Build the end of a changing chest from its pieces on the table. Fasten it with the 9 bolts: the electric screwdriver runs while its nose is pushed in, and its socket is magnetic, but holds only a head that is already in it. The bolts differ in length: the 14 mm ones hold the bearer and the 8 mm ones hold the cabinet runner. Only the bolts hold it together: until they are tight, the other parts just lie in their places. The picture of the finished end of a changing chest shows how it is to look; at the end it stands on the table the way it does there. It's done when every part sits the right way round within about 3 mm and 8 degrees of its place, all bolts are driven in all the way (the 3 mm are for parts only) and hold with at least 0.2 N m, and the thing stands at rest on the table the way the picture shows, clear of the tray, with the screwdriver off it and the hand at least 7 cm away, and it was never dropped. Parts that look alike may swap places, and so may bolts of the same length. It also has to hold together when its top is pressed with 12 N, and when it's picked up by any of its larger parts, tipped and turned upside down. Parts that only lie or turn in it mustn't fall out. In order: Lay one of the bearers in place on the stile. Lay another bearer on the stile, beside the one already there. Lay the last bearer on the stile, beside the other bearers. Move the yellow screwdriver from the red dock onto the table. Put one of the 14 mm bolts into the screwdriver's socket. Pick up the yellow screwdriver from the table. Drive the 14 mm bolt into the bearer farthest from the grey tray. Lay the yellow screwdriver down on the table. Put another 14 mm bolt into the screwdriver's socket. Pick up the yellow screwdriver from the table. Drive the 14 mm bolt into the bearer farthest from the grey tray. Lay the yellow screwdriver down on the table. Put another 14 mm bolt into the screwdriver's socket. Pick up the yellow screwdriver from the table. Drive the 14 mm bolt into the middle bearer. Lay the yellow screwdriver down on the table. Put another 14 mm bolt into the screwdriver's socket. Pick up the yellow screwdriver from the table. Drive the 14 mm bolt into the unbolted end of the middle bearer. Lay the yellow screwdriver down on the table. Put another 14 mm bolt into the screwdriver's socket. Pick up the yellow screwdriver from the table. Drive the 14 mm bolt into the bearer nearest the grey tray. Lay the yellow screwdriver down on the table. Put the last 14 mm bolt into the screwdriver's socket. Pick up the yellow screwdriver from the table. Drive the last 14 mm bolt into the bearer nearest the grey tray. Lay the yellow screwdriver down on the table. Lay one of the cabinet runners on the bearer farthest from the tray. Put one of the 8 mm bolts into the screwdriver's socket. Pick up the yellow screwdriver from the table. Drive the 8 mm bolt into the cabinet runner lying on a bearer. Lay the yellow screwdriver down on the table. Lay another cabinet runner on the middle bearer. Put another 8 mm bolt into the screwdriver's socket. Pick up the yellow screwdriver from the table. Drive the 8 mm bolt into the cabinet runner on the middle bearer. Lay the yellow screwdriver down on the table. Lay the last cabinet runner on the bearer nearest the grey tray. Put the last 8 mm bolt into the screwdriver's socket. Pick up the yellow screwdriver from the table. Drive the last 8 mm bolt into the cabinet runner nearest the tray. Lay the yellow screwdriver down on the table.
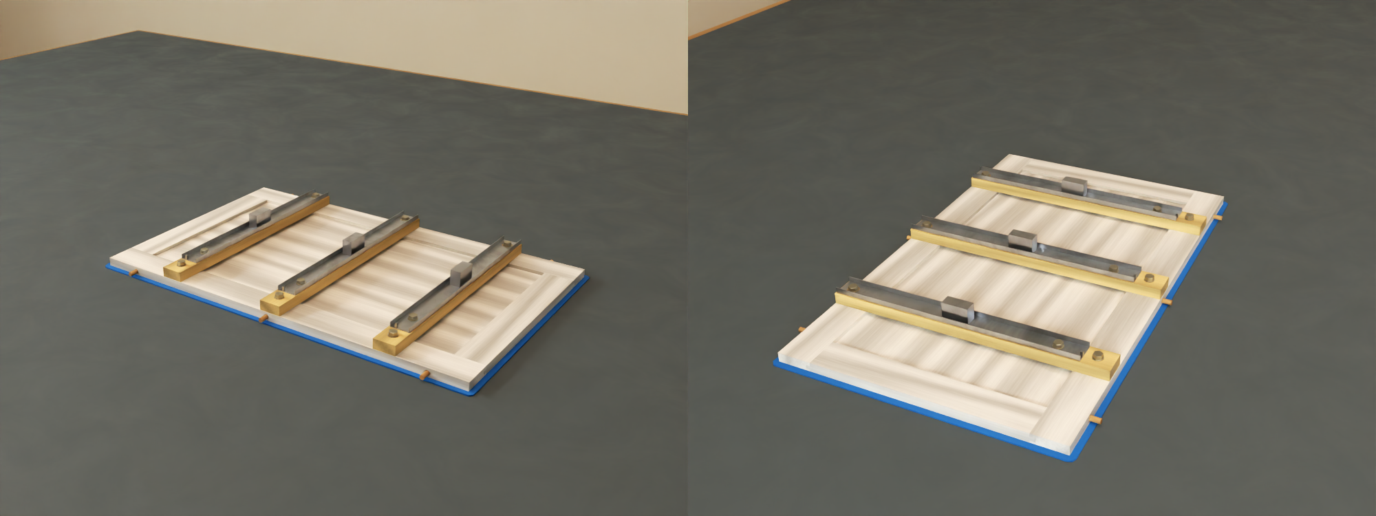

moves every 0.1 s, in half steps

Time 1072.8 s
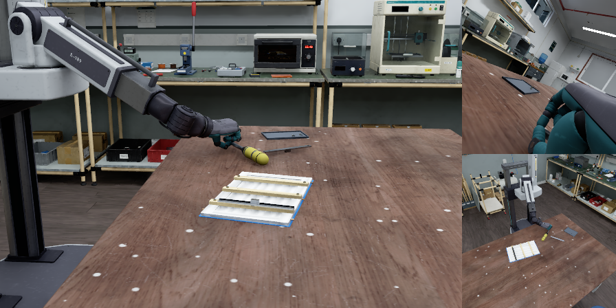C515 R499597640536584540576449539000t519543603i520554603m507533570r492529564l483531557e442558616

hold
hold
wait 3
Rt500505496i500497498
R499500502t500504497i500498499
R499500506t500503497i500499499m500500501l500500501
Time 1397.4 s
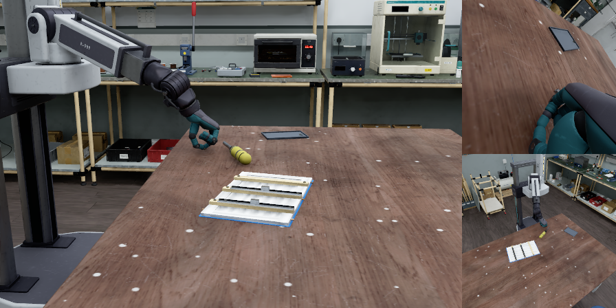C515 R477598630495599485585512551000t518543603i520554602m507532570r492528564l483531557e438538634

R502482501m500500501r500501499
R500484500i500498499l501500501
hold
Rm500500501l501500502
hold
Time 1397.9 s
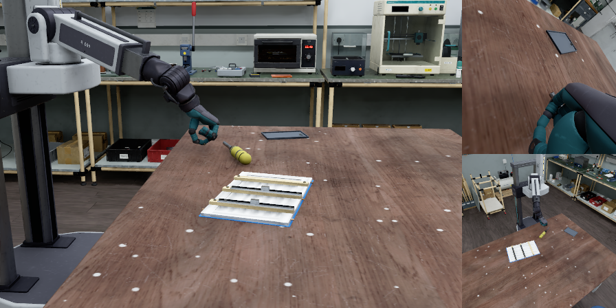C515 R476595631495599485585512551000t518543603i520554602m507532571r492529565l483531557e437535634

Rm500500501
Rm500500501
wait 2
R503500499
R503494499
R502486501
R502478501501500503500m500500501r500500499
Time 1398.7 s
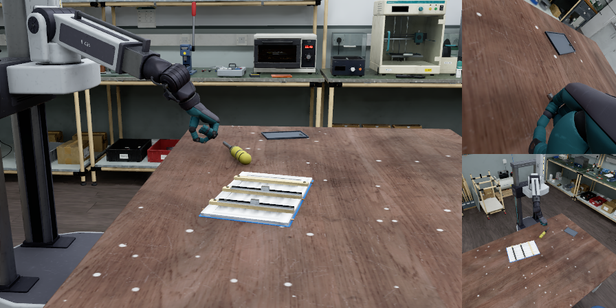C515 R477593631495599485585512551000t518543603i520554602m507532572r492529565l483531557e438534634

R504474500501502503500
R511478501502504505500
R515486501502506510500
R519494503502508514500
R521498504503510515500
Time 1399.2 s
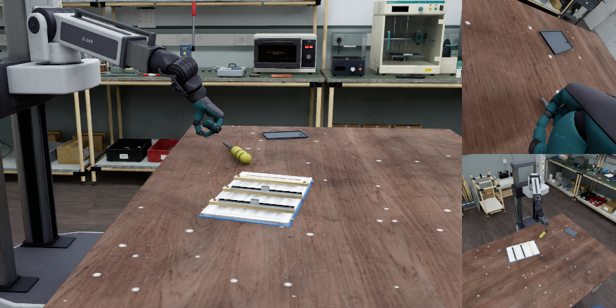C515 R479589631486598487587519547000t518543603i520554602m507532572r492529565l483531558e443529635

R522500505504508513500
R522502505504508513500t501503498
R521502502503510515500
R521500504503510515500
R522500505504508513500
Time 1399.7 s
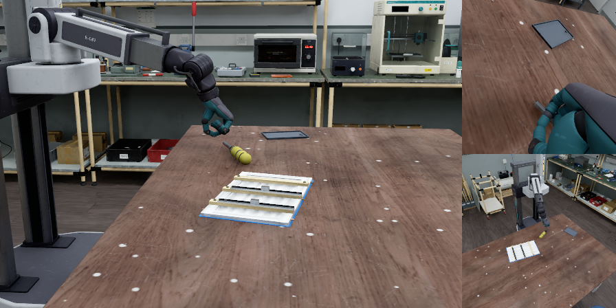C515 R484589633472596492587529540000t518543603i520554602m507532572r492529565l483531558e453528634

R523502503506508514500
R523502503506510514500
R525502504505510516500
R525500504507510517500
R525500504507510517500
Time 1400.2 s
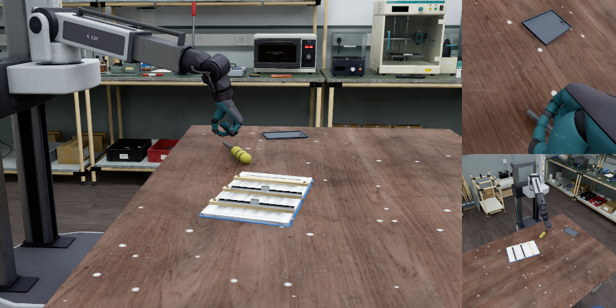C515 R489589634459591500586538535000t518543603i520554602m507532572r492529565l483531558e466529632

R523502503506510514500
R521506502507508513500
R514508503504506509500
R508508502502504505500
R503506499
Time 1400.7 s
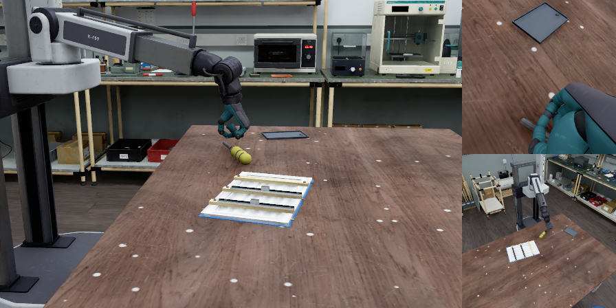C515 R494591635450587507584545531000t518543603i520554602m507532572r492529565l483531558e474530630

hold
hold
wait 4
R502500501
R500502504500500504500
R497502510498500508500
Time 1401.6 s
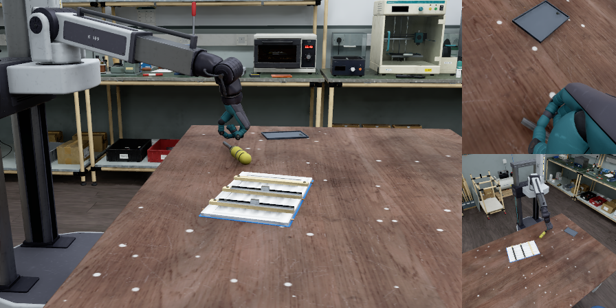C515 R493591635450586507583546531000t518543603i520554602m507532572r492529565l483531558e475531631

R496504516496500512500
R496504521495500515500
R495506522493500519500
R494506524494500520500
R494506524495500518500
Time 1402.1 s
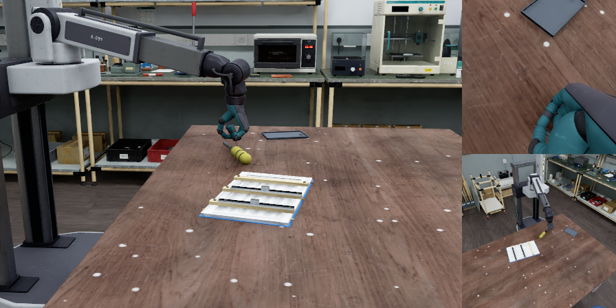C515 R491592641437577502575560528000t518543603i520554602m507532572r492529565l483531558e480532637

R495508522495498513500
R496512516497498510500
R499516511
R499518506i500499500
R500516500
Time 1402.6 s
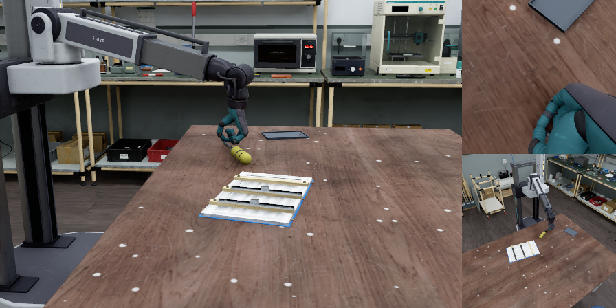C515 R490595644432573501571565527000t518543603i520554602m507532572r492529565l483531558e483535642

R502510496
R503504495
Rt500503498i501498499
hold
hold
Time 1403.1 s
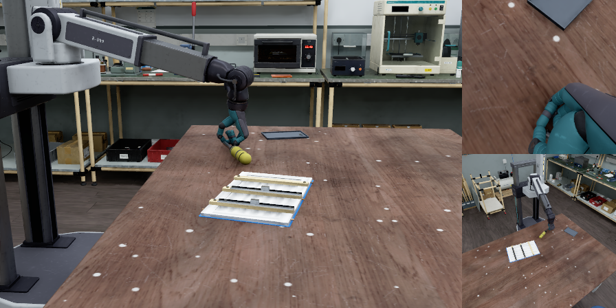C515 R490597644432574501571565528000t518543602i520554603m507532572r492529565l483531558e483537641

hold
hold
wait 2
Rt500505497i500496498m500500499
R501500498499502502500i500495497r499500498
R502500496m500500498l501500500
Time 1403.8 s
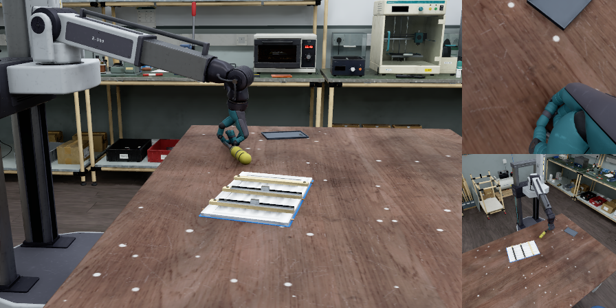C515 R490597643432573501571565527000t518543602i520555603m507532572r492529565l483531558e483537641

R502500496
R502498496t501505496
R502498496r500500498
hold
R501498498
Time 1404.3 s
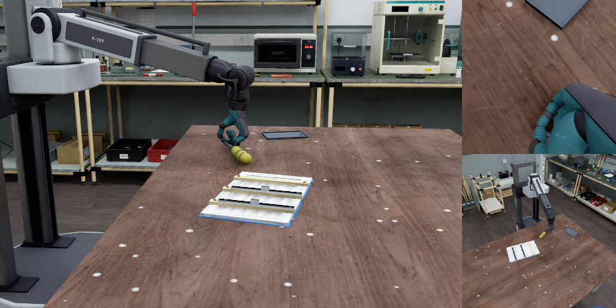C515 R491596643432573501571566527000t518543603i519554603m507532570r492529565l483531557e483536640

R499498497501500494500m500500499
R499500497505500487500
R498502499506500483500
R499502497506500480500
R501500498506500479500
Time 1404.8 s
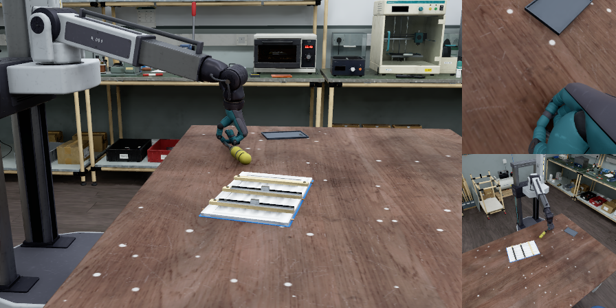C515 R491596643441581503578556529000t518543603i520554603m507532570r492529564l483531557e477536639

R501500498506500479500
R501498498507500481500
R498498499507500481500
R498498499506500479500
R496500498506502479500
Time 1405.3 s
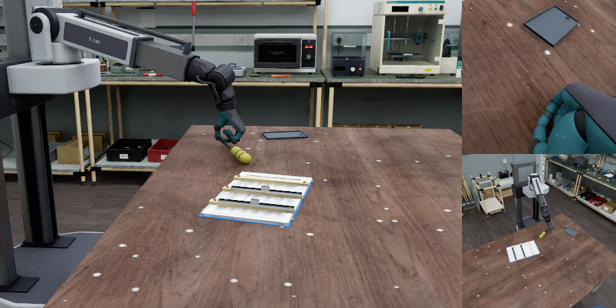C515 R491596643457590509587538532000t518543603i520554603m507532570r492529564l483531557e468535637

R498502499507502481500
R501504498507500481500
R501502498506500479500
R501500498506500479500
R501498498506500480500
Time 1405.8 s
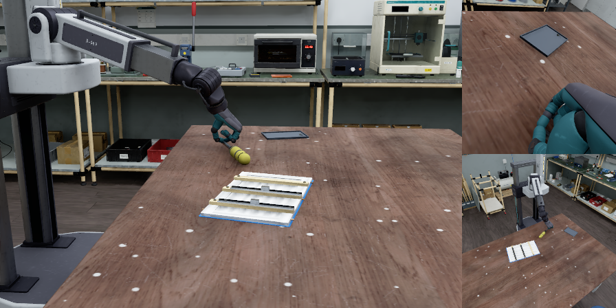C515 R491597643475596514592519533000t518543603i520554603m507532570r492529564l483531557e459538634

R498498499507500481500i501496498
R498500499508500479500t500506496
R498502499508500479500
R498502499506500480500
R501502498506500480500
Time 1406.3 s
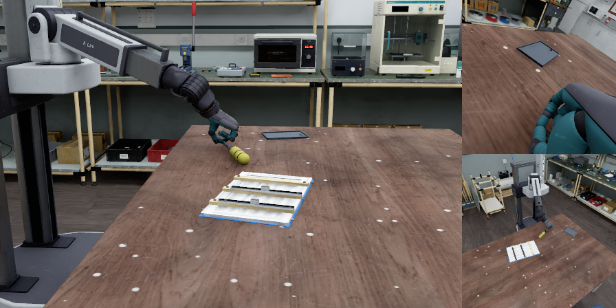C515 R492597643491598520594502534000t518543603i520554603m507532570r492529564l483531557e450541632

R501502498507500481500
R501500498508500479500
R501500498506500479500
R499500497506500480500
R499500497507500481500
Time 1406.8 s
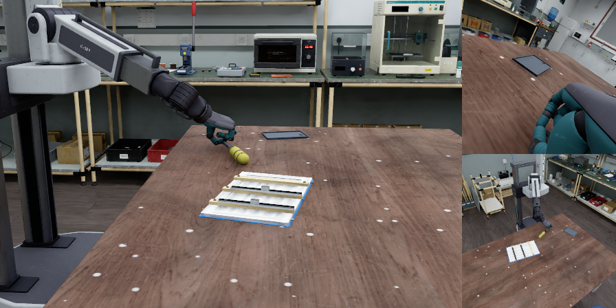C515 R492597643511596526592481534000t518543603i520554603m507532570r492529564l483531557e443546630

R499500497508500479500
R499504497508500479500
R501504498507500481500
R503502499506500480500
R503502499506500480500
